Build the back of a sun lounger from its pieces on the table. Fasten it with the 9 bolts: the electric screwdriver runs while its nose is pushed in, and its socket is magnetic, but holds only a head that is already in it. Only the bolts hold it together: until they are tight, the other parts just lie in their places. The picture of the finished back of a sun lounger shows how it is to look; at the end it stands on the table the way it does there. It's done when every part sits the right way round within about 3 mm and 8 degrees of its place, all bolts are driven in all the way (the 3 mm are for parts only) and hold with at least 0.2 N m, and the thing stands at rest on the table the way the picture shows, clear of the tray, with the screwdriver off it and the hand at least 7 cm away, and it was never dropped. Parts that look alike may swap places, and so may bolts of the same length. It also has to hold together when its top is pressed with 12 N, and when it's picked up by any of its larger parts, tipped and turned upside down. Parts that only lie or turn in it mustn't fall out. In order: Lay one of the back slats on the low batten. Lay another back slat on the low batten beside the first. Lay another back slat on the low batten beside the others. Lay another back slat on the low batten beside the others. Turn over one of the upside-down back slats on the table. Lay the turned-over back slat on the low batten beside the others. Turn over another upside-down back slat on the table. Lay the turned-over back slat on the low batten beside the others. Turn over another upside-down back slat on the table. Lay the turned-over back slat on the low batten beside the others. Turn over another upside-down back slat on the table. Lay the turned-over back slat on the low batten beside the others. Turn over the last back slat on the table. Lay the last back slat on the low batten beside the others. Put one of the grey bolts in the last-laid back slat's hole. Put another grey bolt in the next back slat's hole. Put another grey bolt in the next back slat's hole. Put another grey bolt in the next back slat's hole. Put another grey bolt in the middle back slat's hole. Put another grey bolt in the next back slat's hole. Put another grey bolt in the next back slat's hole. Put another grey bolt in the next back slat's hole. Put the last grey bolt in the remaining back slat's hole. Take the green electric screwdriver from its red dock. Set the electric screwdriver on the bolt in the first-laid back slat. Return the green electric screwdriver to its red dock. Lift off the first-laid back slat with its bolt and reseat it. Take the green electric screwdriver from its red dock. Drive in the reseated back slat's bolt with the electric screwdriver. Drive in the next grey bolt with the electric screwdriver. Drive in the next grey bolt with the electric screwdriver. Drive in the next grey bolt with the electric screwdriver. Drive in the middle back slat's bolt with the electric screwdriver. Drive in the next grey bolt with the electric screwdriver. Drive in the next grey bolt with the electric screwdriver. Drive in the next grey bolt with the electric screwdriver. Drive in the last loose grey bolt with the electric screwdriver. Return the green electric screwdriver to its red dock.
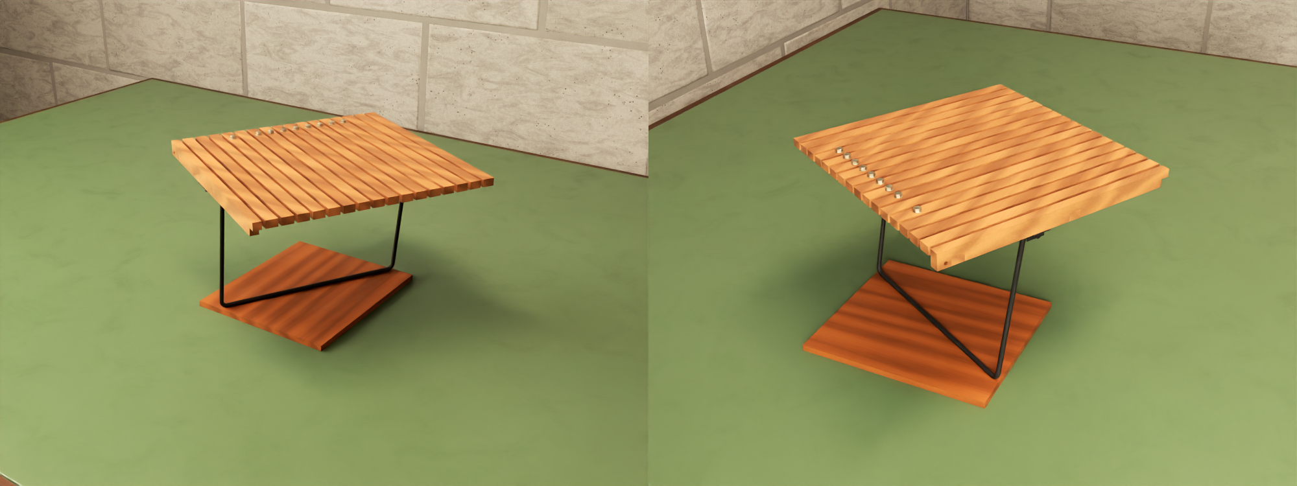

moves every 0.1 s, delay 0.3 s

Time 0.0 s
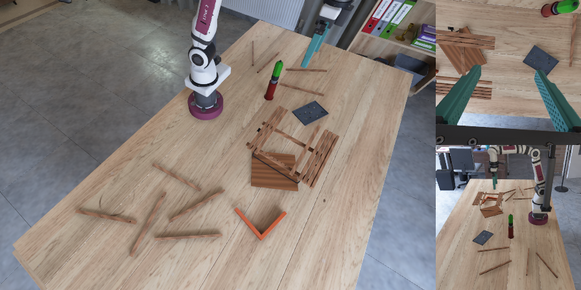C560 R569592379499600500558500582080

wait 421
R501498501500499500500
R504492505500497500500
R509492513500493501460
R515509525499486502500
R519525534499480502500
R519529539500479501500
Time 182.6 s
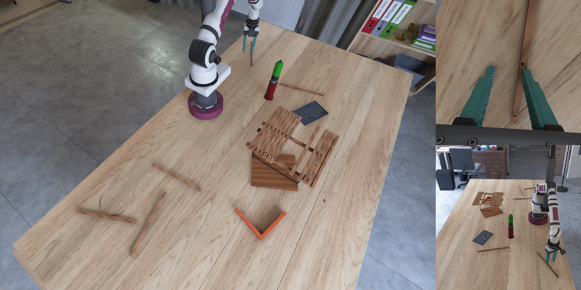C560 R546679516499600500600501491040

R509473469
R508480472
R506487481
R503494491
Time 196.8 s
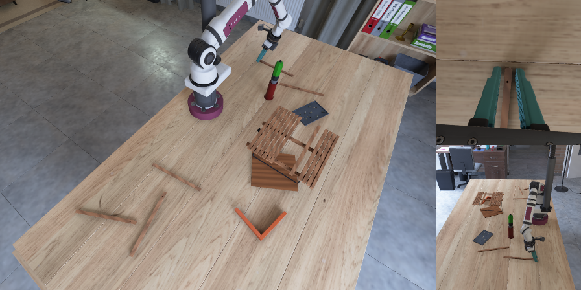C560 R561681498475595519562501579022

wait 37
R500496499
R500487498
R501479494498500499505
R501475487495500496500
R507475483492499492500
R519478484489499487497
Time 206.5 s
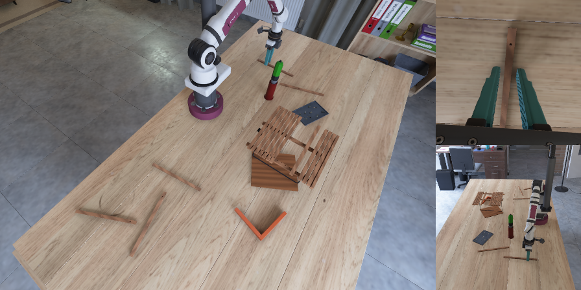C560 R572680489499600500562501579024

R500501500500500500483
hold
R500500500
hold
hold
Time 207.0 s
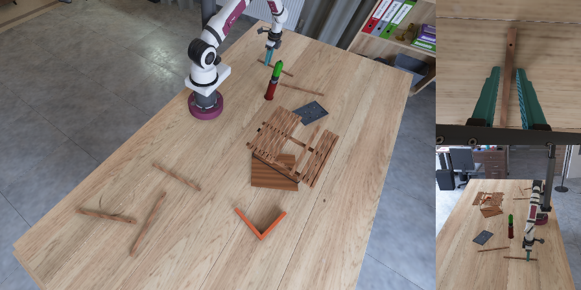C560 R572681489499600500562501579020

R500500500500500500496
hold
R500500500500500500504
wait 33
R500499500
R502490498500499500500
R505478494500498500500
R513475483500495500500
R523477470500491500500
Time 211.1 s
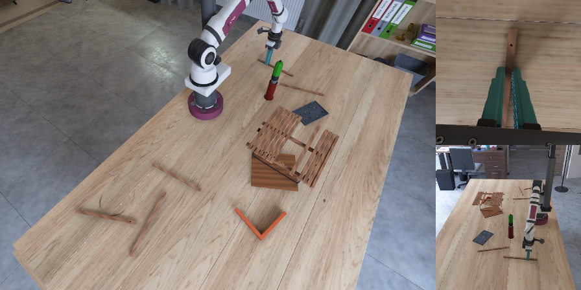C560 R572681489499600500562501579010

R528480462500488499500
R530481460499488498500
R528482457498488498500
R524484454498488499500
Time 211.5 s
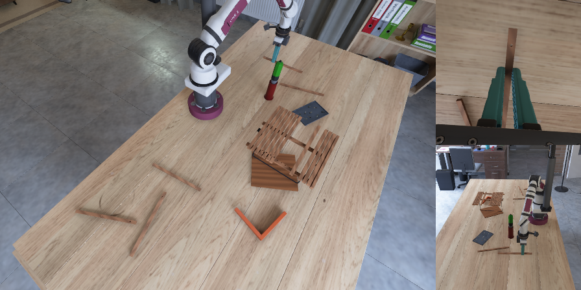C560 R580670480500600501553499585010

R520484453498488499500
R518483453498487498500
R516482453498487498500
R514482451498488499500
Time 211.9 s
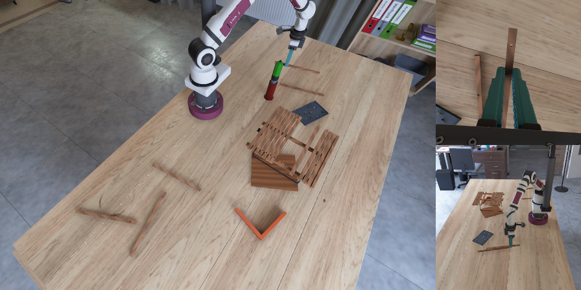C560 R590663463501600501539499592010

R510482450497488499500
R506482450497488499500
R504483450497488499500
R503484449497488500500
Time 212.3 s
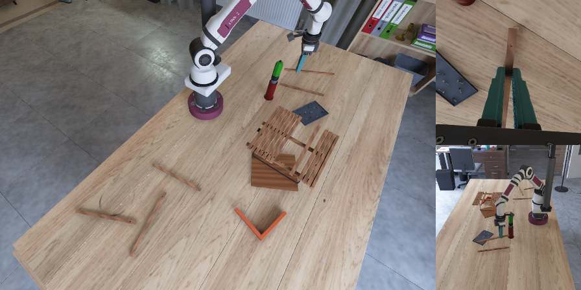C560 R597655443504600501520499598010

R500485449497487500500
R496484449497487499500
R494483449496488500500
R493483447496488500500
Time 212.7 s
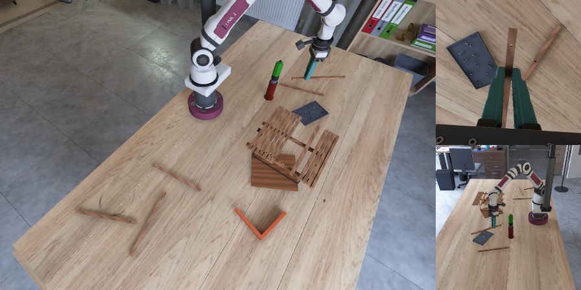C560 R599646418505600499500501600010

R490483448496487500500
R487483450496487501500
R484483453496488501500
R481483455496488501500
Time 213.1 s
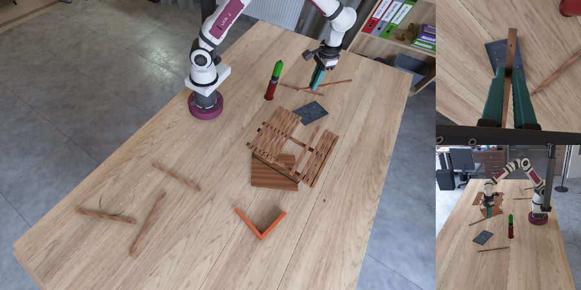C560 R596639396507600497481505598010

R478483455496487501500
R475483455496487502500
R472483455496488502500
R470484456496487502500
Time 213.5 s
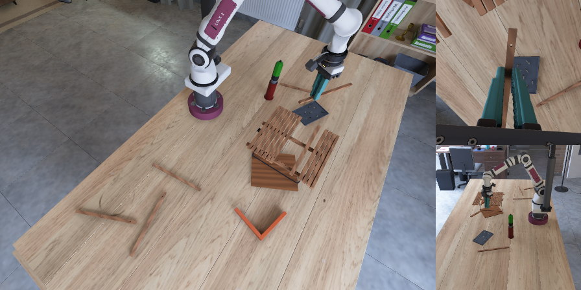C560 R589631375508599494462509592010

R468488457496487504500
R468493457497487505500
R470501457498486506500
R471509458499486507500
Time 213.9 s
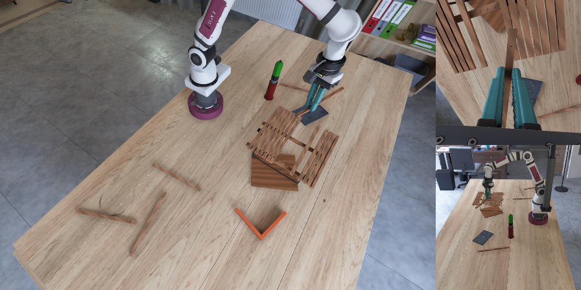C560 R576624356508599491444512582010

R472516459501487507500
R473521461502488507500
R478522469502491505500
R485521480501494503500
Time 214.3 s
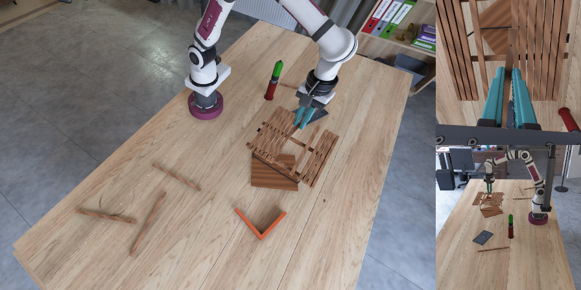C560 R563626338502600491428507569010

R492514490
R498507496499499501500
hold
hold
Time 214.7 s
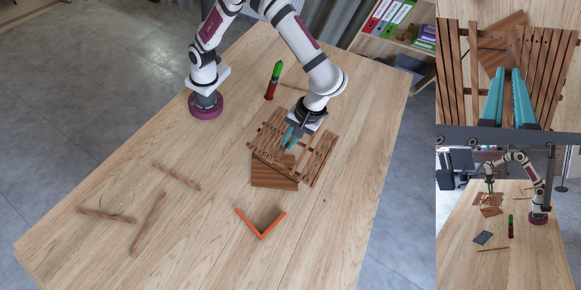C560 R555635326496600495420500560010

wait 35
R500501500
R500503500
R500504500
R501504500
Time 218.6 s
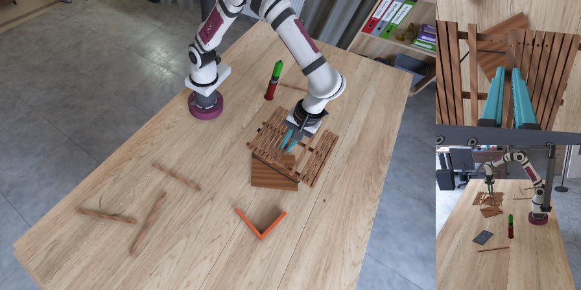C560 R555636326496600494420500560010

R501504500
R500504499
R499503499
R500502500
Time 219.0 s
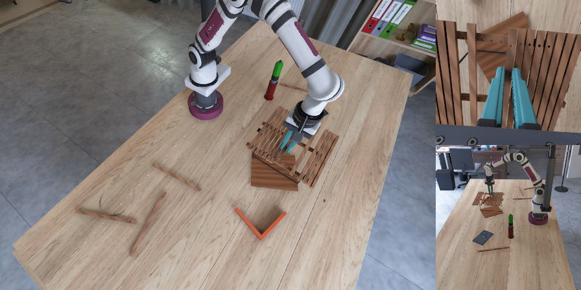C560 R555637326496600494420500560010

hold
R500501500
hold
hold
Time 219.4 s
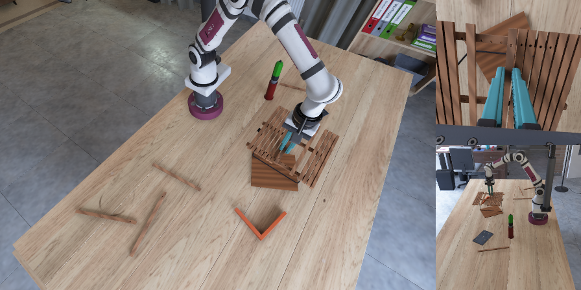C560 R555639326496600494420500560010

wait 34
R500500500500500500514
R500500500500500500507
hold
hold
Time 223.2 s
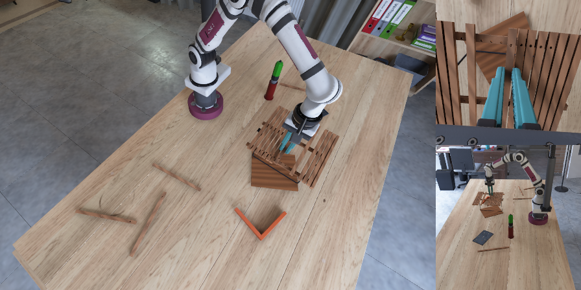C560 R555639326496600494420500560010

hold
hold
hold
hold
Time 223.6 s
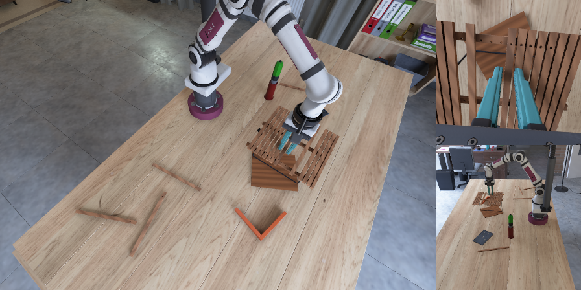C560 R555639326496600494420500560017

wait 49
R497493500500501500500
R494483499500503501507
R481482493500509505500
R464488485499517510500
R455492482498522513500
R451493482497524514500
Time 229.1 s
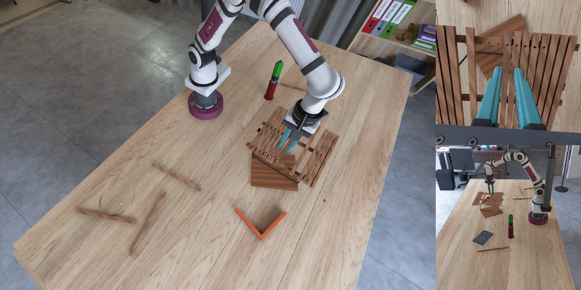C560 R553634325494600494422499563023

R450496483497525515500
R451500483497526516500
R452507482497527517500
R454514480497526518500
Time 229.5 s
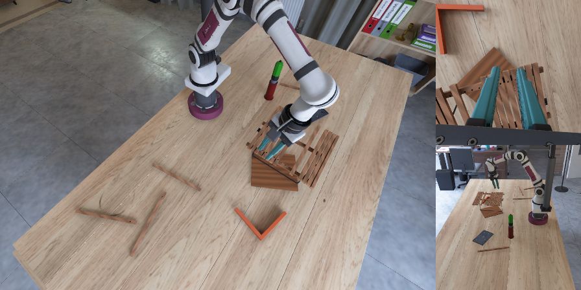C560 R533630317475597496448490585024

R458521482497524518500
R461528484498522518500
R464533487499519517500
R466536491499517516500
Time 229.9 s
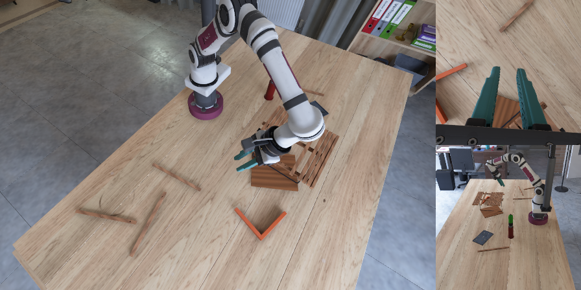C560 R513635309453588508488485598024

R468538495498516515500
R470539497498516515500
R471538500498515515500
R472538503498513514500
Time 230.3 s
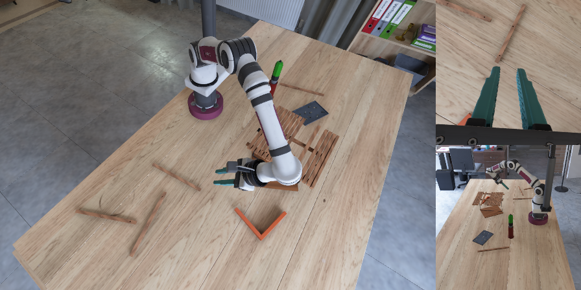C560 R497649304437574523520487597024

R477531504498510512500
R483522504498507509500
R491513503499504505500
R497505501
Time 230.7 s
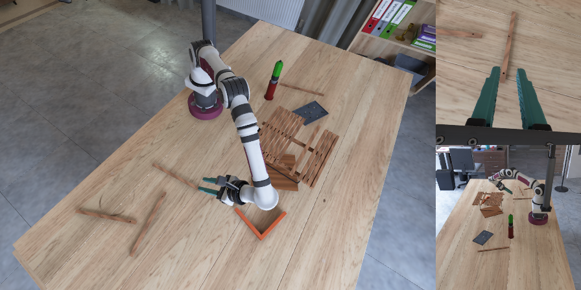C560 R485665305429561536543496590024

hold
hold
hold
hold
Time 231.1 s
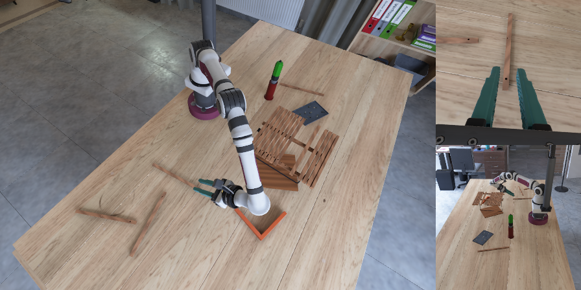C560 R482670306428557540548500588024

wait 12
R500504500
R500515500
R500521500
R499520500
R499515501
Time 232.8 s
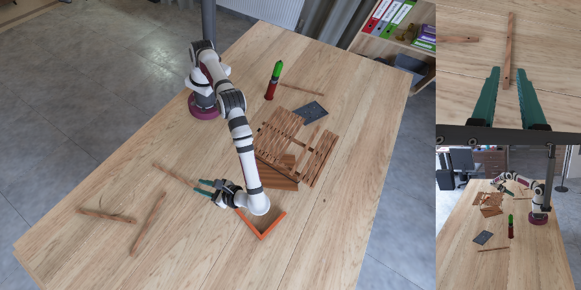C560 R482670306428557539548500588024

R500509500
R500505499
hold
R500502500
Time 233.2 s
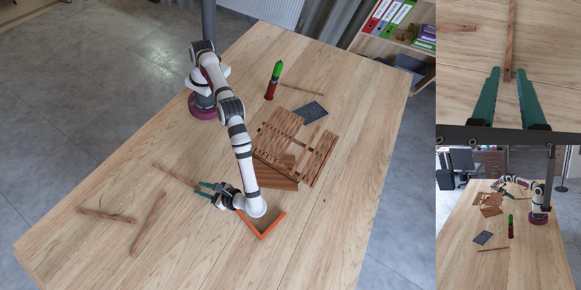C560 R481679306427556540548500588024

hold
hold
R500500500500500500484
hold
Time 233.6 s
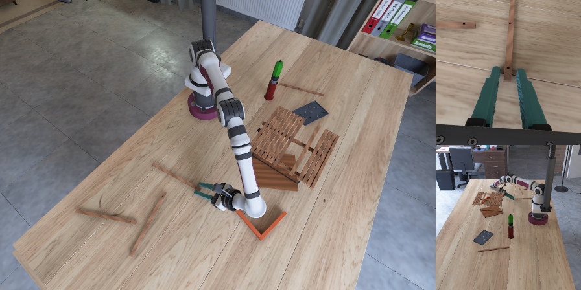C560 R481680306428557539548500588024

hold
hold
hold
hold
hold
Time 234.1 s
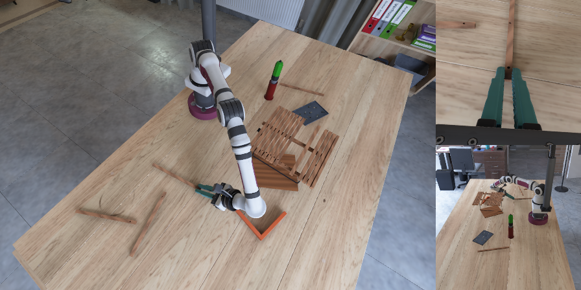C560 R481680306428557539548500588010

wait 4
R500496500
R499484502501500499500
R497473509504501497500
R493470525511503492500
R490471539517505487500
R492471546519506481500
R497468542516507476500
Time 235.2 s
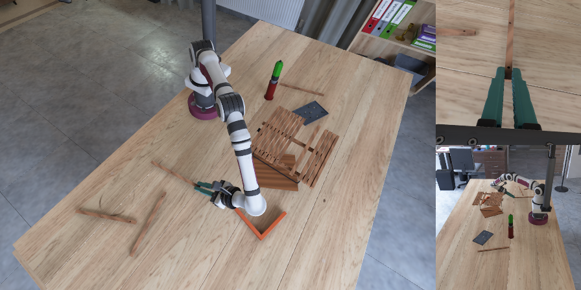C560 R481674308429557541548497588010

R504460523506507472500
R509453504497507469500
R511450492490505469500
R511451484485503470500
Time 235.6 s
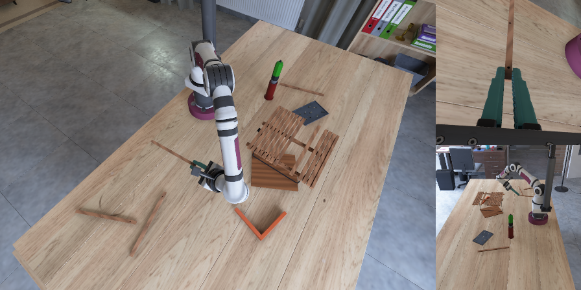C560 R478661325449563559548463580010

R510453479482500470500
R509454477480498470500
R508456479478497469500
R508463485478496469500
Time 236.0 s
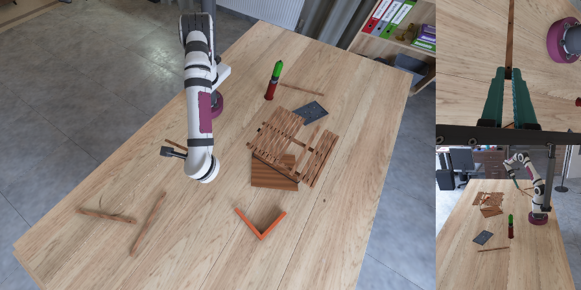C560 R482640323488585551533456583010

R509474494480497468500
R508488500482499467500
R503506498484503466500
R498519494486507468500
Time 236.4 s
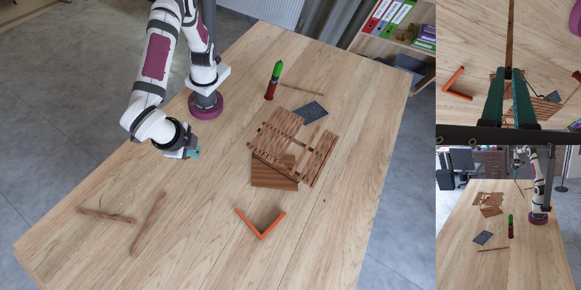C560 R486621314529593521512474596010

R494523493489509476500
R491522494493508485500
R490518497497505492500
R489514500
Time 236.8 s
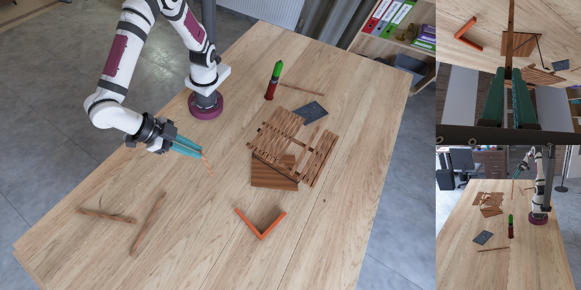C560 R487622313572570497508495600010

R489511501500501501500
R486511502500501503500
R480513504501500507500
R476516505502500511500
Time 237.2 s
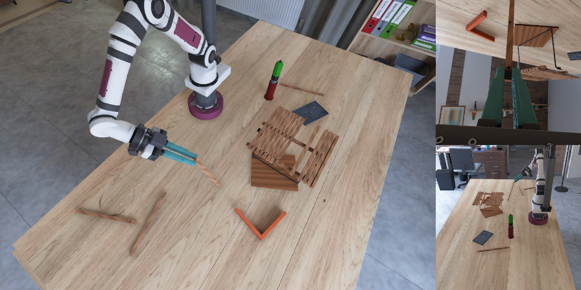C560 R483630311581557487516500599010

R473518506503500515500
R471520506503499518500
R467522506504499523500
R465526506505500528500
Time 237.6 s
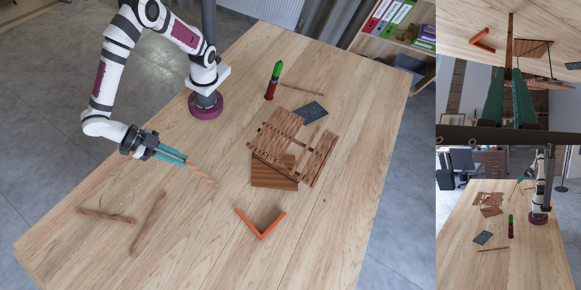C560 R476634313577563487517500599011

R465530505506500532500
R467533505506500534500
R471534504506500534500
R476533503505500532500
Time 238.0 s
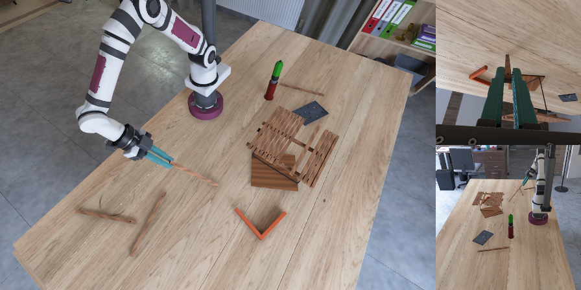C560 R460645315552585491516500599010

R482533502504500529500
R488531502503500525500
R492527500502499520500
R494523499501499515500
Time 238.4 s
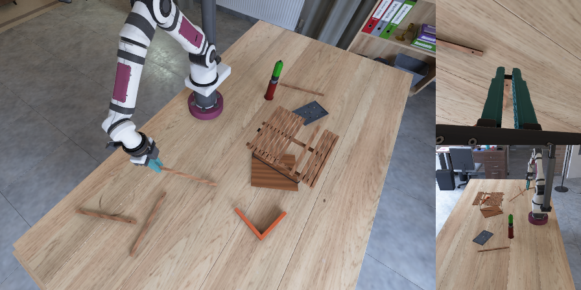C560 R448660318507600500516499599011

R496518499501500510500
R498515500501500506500
R498515500500500504500
R499514499500500504500
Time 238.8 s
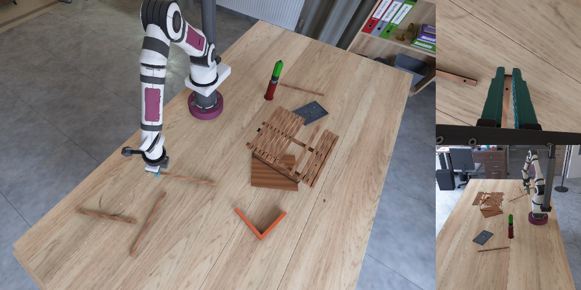C560 R443672318477597504516500599011

R500510499
R500506500
R499503500500500501500
R499501500500500501512
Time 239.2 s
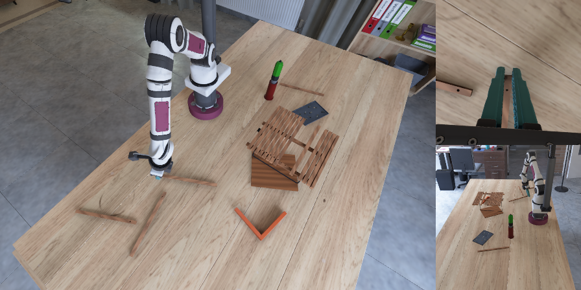C560 R443679318470595505516500599011

hold
hold
hold
hold
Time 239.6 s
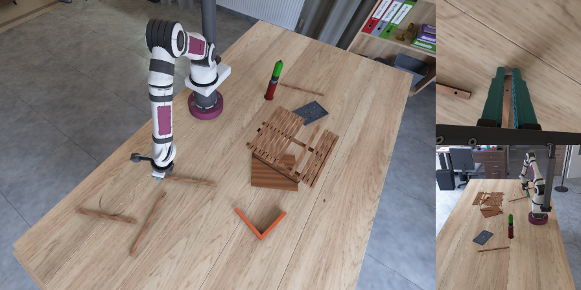C560 R442681318469595505516500599010

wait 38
R501498500
R503487502
R505475502499499500505
R506466494496500498500
